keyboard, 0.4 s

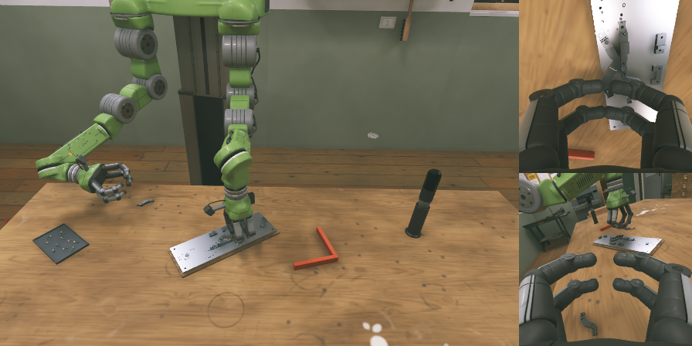R -402 585 818, 98 12 -18, -20 25 -95, 18, tips 18 -17 131, 18 17 131, -18 17 131, -18 -17 131. L -49 658 682, 4 100 2, -41 0 91, 5, tips 18 11 131, 18 -9 131, -18 -6 129, -18 6 129. Base. Camera 717, 1 55 84, 100 -1 0

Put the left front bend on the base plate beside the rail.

L> a45 f4 s29 i1 e14 x5
